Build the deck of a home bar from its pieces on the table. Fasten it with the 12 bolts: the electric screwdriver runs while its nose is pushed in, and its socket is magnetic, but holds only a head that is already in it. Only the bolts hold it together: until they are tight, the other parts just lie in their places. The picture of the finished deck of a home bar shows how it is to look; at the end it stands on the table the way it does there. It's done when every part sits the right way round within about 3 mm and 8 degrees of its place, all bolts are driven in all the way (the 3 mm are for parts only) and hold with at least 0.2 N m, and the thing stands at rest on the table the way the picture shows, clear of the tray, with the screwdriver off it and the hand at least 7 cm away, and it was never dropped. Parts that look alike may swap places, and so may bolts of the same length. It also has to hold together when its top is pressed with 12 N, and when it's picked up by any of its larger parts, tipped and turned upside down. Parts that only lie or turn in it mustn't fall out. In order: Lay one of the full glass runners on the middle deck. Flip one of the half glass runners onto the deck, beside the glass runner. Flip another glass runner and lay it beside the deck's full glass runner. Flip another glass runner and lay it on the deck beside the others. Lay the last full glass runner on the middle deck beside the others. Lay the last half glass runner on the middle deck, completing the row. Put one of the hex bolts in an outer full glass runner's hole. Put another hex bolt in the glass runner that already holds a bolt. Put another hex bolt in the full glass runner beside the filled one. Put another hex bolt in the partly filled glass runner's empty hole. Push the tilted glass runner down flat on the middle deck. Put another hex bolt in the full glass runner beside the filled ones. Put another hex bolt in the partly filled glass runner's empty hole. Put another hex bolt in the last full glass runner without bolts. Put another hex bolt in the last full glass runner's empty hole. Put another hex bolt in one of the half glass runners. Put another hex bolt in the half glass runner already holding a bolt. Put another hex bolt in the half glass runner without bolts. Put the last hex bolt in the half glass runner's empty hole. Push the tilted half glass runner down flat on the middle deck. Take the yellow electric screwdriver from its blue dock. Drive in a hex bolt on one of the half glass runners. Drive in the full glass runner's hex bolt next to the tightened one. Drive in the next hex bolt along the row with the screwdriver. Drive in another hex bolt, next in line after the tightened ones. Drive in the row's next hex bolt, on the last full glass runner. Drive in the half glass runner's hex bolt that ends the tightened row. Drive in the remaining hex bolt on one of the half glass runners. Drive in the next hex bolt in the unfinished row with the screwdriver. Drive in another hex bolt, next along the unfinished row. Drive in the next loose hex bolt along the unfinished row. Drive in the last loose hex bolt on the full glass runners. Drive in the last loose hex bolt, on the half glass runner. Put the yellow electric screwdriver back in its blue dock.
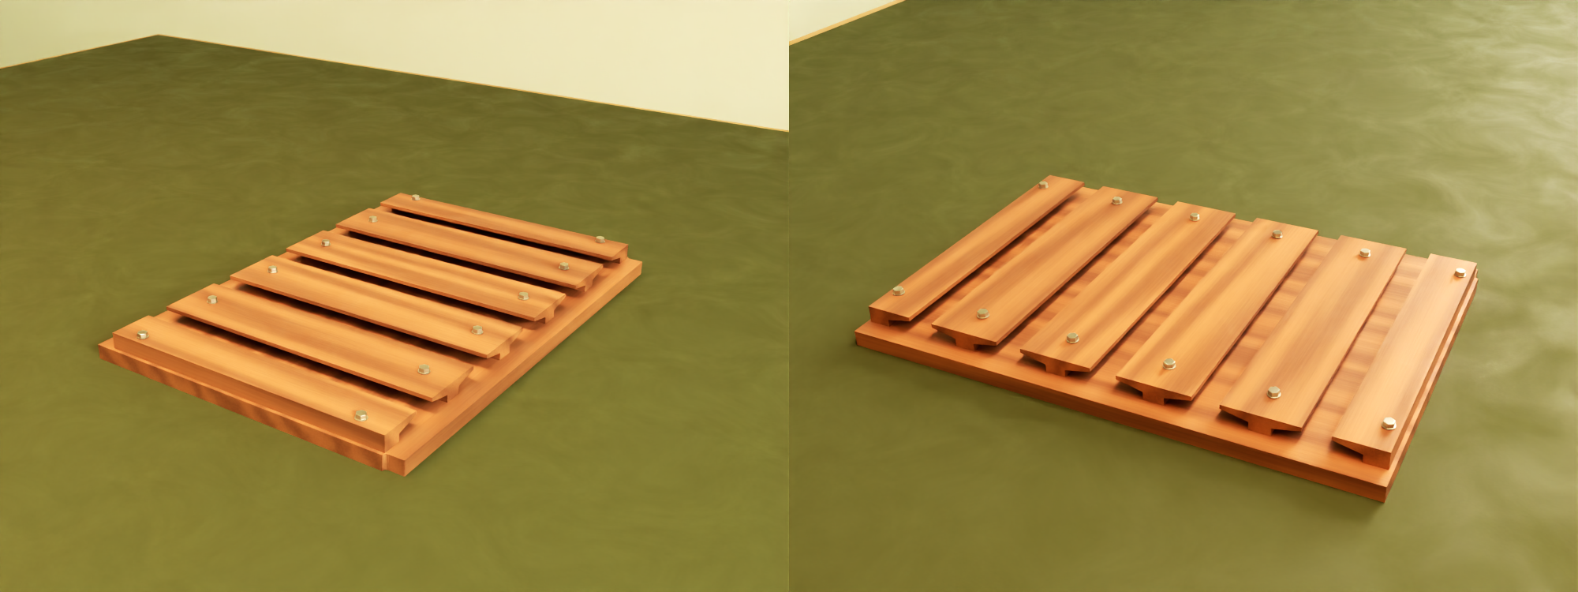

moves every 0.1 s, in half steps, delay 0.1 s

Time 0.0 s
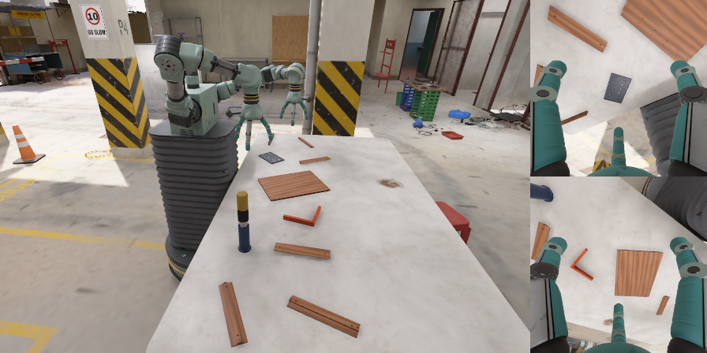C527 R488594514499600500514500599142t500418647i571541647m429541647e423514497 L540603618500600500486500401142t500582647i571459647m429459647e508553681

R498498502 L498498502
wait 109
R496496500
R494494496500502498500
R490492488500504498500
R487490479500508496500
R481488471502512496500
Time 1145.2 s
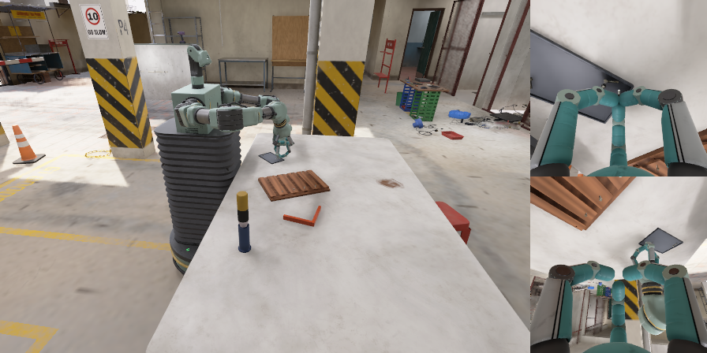C527 R529624585525582551441471575013t500485632i513507632m487507633e468568502 L526667636499600500600501509001t500509632i507496632m493496631e510602704

L597500532500470498500
L577512525500474498500
L557520518500480498500
L536524511
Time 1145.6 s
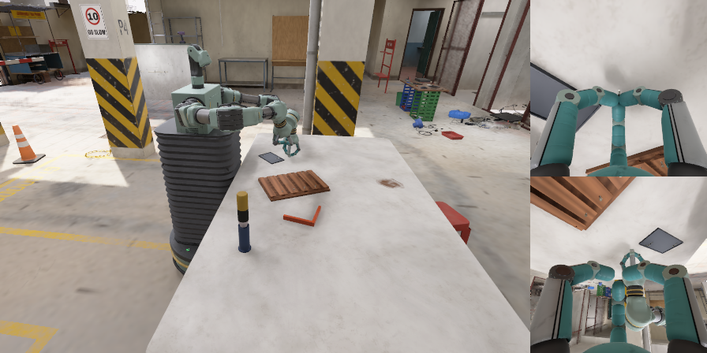C527 R529624585525582551441471575013t500485632i513507632m487507633e468568502 L541668641500600500597500524001t500509632i507496632m493496631e511600704

L518524507
L508520502
L500514500500498500500t500497498
L498508500t500499499i498501499m501501499
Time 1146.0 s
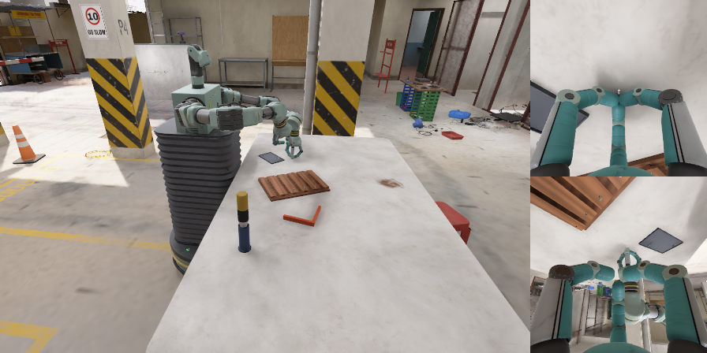C527 R529624585525582551441471575013t500485632i513507632m487507633e468568502 L544672642500600500596500528001t500509632i507496632m493496631e511603703

Lt500501500i501500500m499500500
Lt500502500i502499500m498499500
Lt500502500
hold
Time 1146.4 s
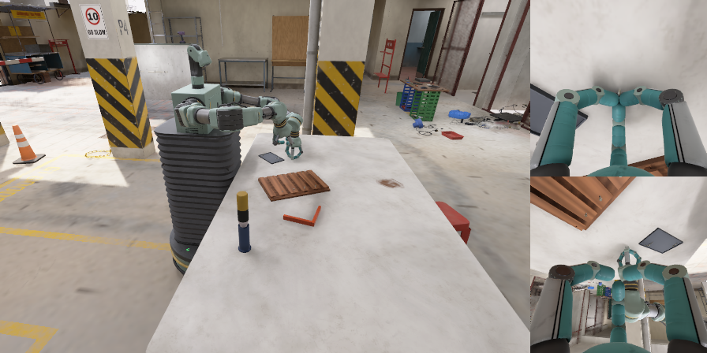C527 R529624585525582551440471575013t500485632i513507632m487507633e468568501 L544673641500600500596500529004t500511632i508495631m492496631e511603703

Lt500502501i502499501m498498501
Lt500502501i503498501m497498501
hold
L496492502t500501500
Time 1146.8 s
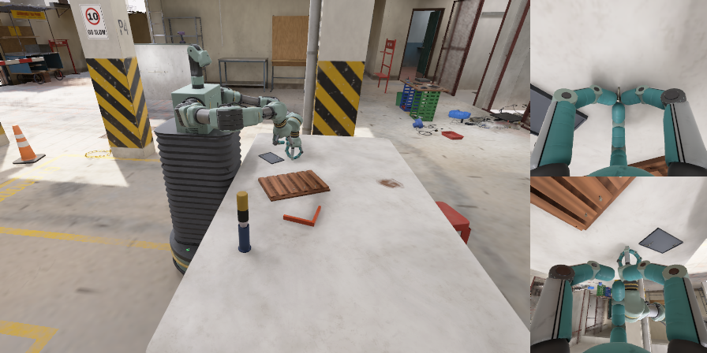C527 R529624585525582551441471575013t500485632i513507632m487507633e468568501 L544673641500600500596500529009t500513632i511494632m490494632e511604703

L496488502500498500500t500501500
L500484500502482498500
L504484496504460496500m499500500
L510486492506432492500
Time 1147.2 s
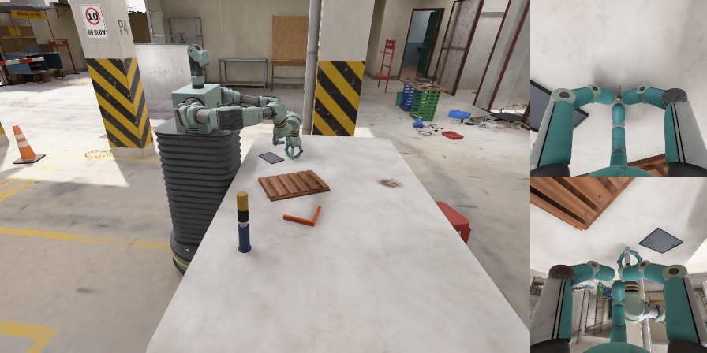C527 R529624585525582551441471575013t500485632i513507632m487507633e468568501 L544671642500600501595500532012t500514632i512493633m489493632e511603703

L516490491508404490500
L518494489512386488500
L521496487512376488500
L518496489512386488500
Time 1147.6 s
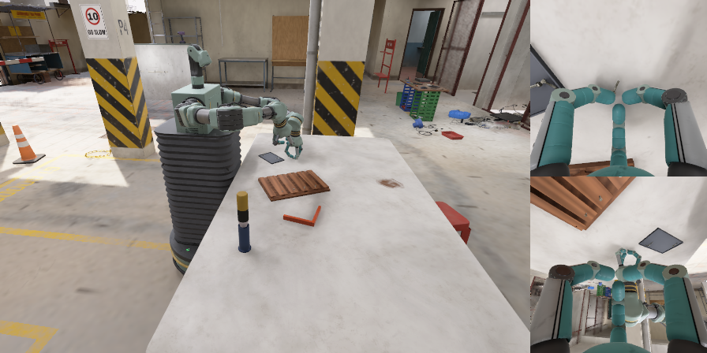C527 R529624585525582551441471575013t500485632i513507632m487507633e468568502 L547670640503600506569494572012t500514632i512493633m488493632e511604699

L514496491510406490500e508502454
L510496494506436492500
hold
hold
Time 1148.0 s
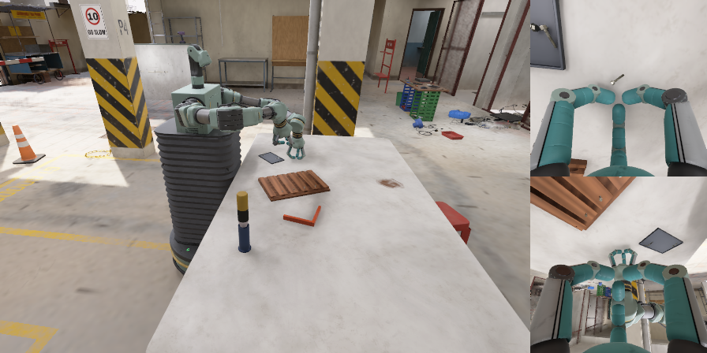C527 R529624585525582551441471575013t500485632i513507632m487507633e468568502 L549670639503599513527487595012t500514632i512493633m488493632e513605693

hold
L498496502500498500500
hold
hold
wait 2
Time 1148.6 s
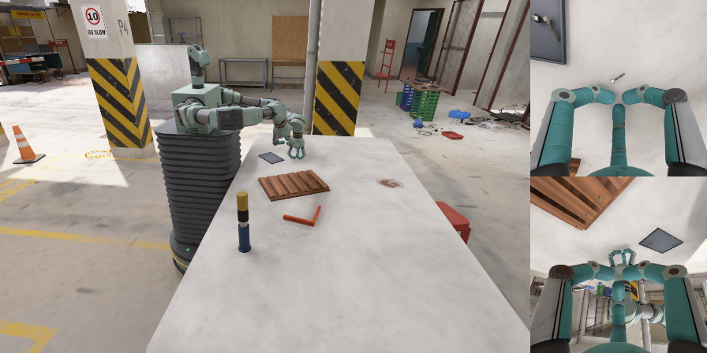C527 R529624585525582551441471575013t500485632i513507632m487507633e468568501 L550670639503599513523487596012t500514632i512493633m488493632e513604692

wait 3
L492498510500498500500
L485496525500496500500
L476498539500494500500
L472500549500494500500
L476508543500494500500
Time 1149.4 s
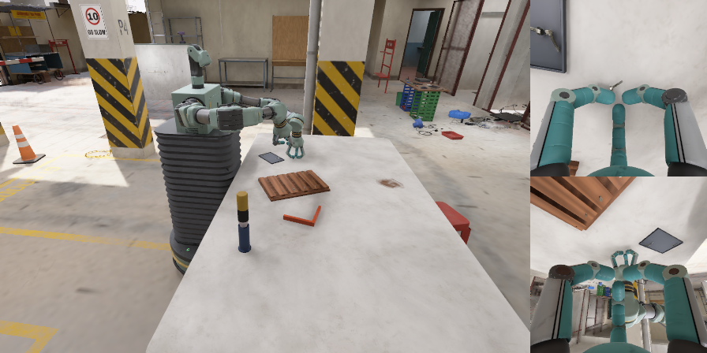C527 R529624585525582551440471575013t500485632i513507632m487507633e468568501 L548670642503599513521486597012t500514632i512493633m488493632e512604695

L483514529
L491516514
L496514504
L498508502
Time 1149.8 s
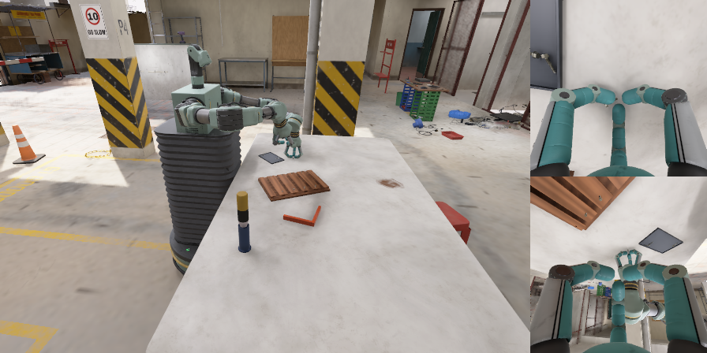C527 R529624585525582551441471575013t500485632i513507632m487507633e468568501 L545672647502599513519486597012t500514632i512493633m488493632e511606700

L498504500
L498502502
Lt500499500
L500502502500498500500t500499499i498500499m502500499
L500502502500496500500t500497498i496502498m504502498
Lt500496498i494503497m506503497
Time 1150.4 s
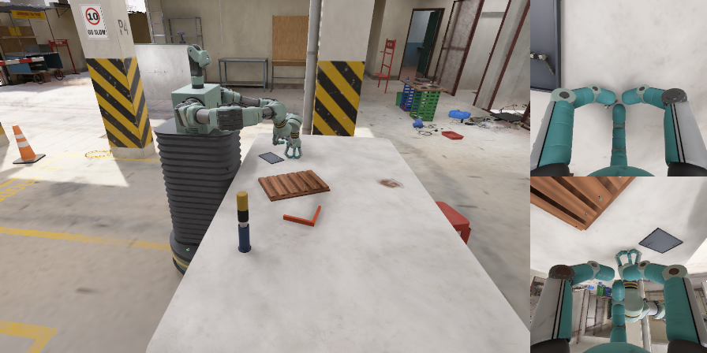C527 R529624585525582551440471575013t500485632i513507632m487507633e468568502 L545673646502599513519487597010t500513632i511494631m489494631e510607700

L498500502500500498500t500496498i495503497m505503497
Lt500497499
L498498502500500500500t500499500i499500500m501500500
L498498500500498500500i499500500
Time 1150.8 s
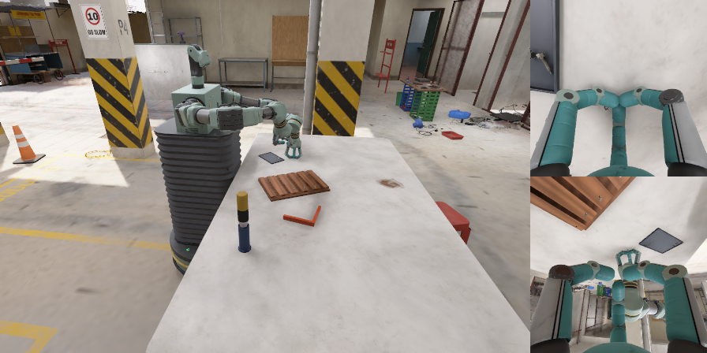C527 R529624585525582551441471575013t500485632i513507632m487507633e468568502 L545673647503599513518486597002t500509630i507496629m492496629e510607700

Lt500499500
Li498501500m502501500
hold
hold
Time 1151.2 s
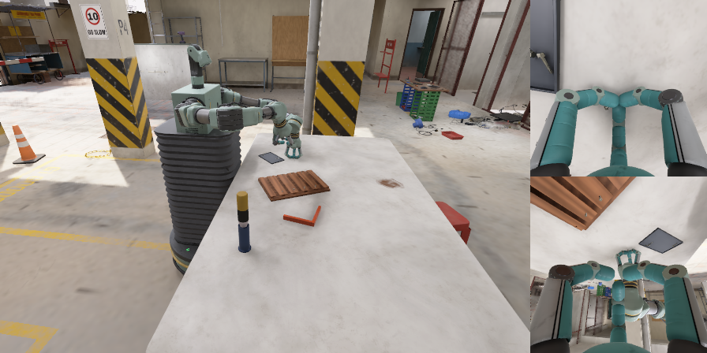C527 R529624585525582551440471575013t500485632i513507632m487507633e468568502 L545673646502599513517486598001t500509631i507496630m492496630e510607700

L500498502t500499500
hold
hold
Lt500498499i497501499m502501499
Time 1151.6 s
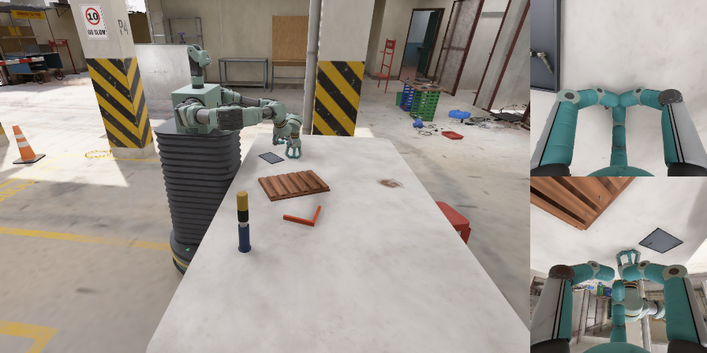C527 R529624585525582551441471575013t500485632i513507632m487507633e468568502 L545673646502599513517486598001t500509631i507497630m493496630e510607700

hold
hold
Lm503501499
hold
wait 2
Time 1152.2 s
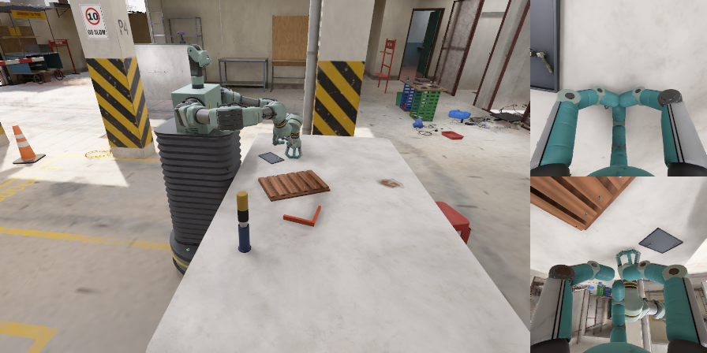C527 R529624585525582551441471575013t500485632i513507632m487507633e468568502 L546673646502599513517486598000t500508631i507497631m493496631e510607700

hold
L498498502
L498494502
L498482502
L496466498498500500500
L496448488490502502500t500498499
L495438472480506505500
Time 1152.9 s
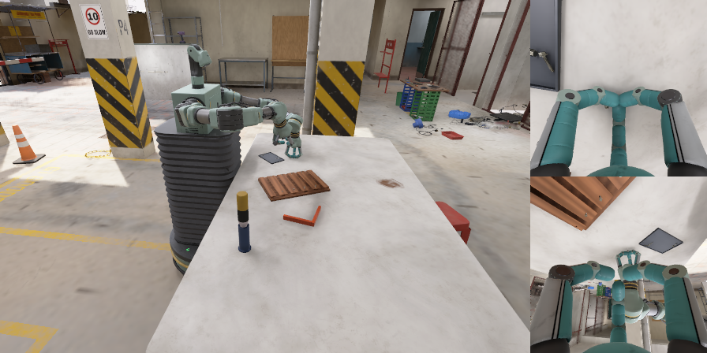C527 R529624585525582551441471575013t500485632i513507632m487507633e468568502 L546672647502599513517486598000t500509631i507497631m493496631e511606700

L492436448465510513500
R498498502 L487440423449514516500
R502502512 L480452401435518522500
R507506524 L474462387423520525500
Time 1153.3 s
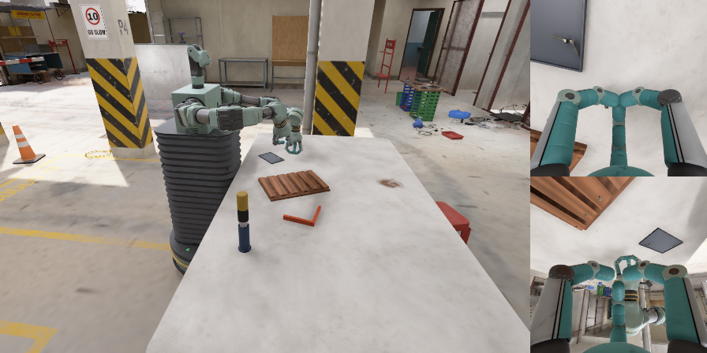C527 R529624585525582551440471575013t500485632i513507632m487507633e468568501 L545663640498600499521501598000t500508631i507497631m493496631e511604701

R516512545 L473470379417522527500
R526518561e550504548 L475474377413522529500
R533528575 L478478385419520525500t500498499
R535538581 L482480399427518523500
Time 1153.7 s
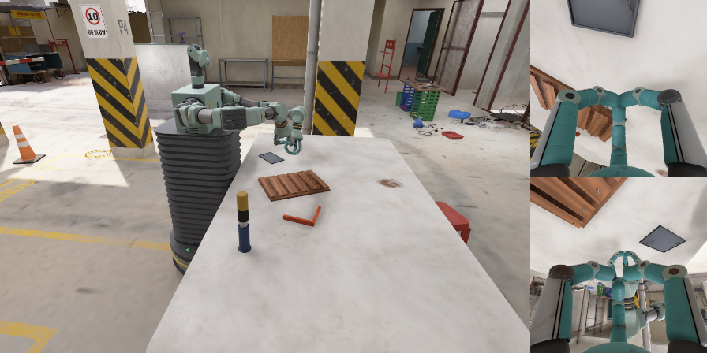C527 R531626590525582551441471575013t500485632i513507632m487507633e472569505 L541657621482590461529542586000t500508631i507497631m493496631e509613699

R531544575 L487484421441514518500
R526544563 L490488442457510512500
R518536545 L493492466474506507500
R511526528 L495494482
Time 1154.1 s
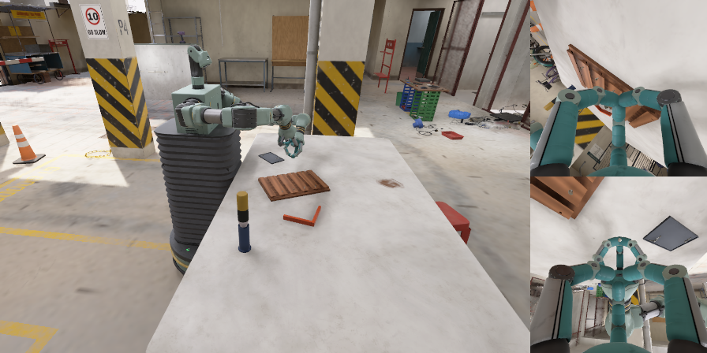C527 R536632601525582551441471575013t500485632i513507632m487507633e481571514 L538655606469570436529571564000t500508631i507496631m493496631e506622693

R505516516
hold
hold
hold
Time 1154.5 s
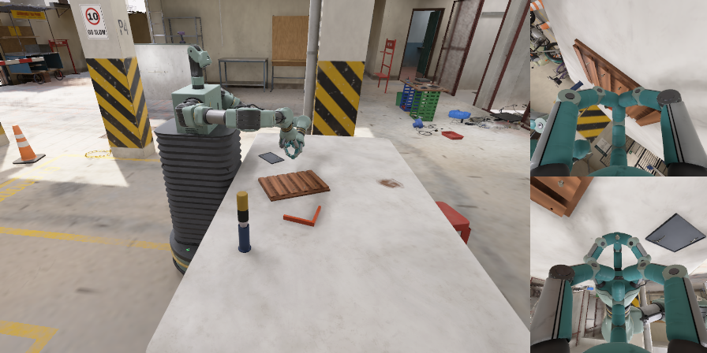C527 R538636605525582551441471575013t500485632i513507632m487507633e484574518 L538654604467566432529575559000t500508631i507496631m493496631e506624692

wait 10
R496498500
R494506496
R492518492
R491536484
R489552480
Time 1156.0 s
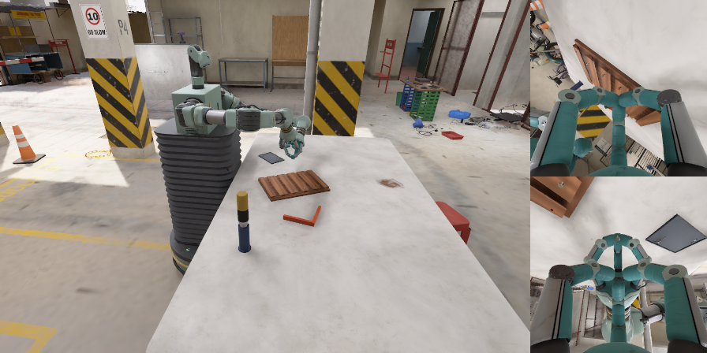C527 R538637604525582551441471575013t500485632i513507632m487507633e484574517 L538654604467566432529575559000t500508631i507496631m493496631e506624692

R489558484
R492558492
R498548502
R502538508
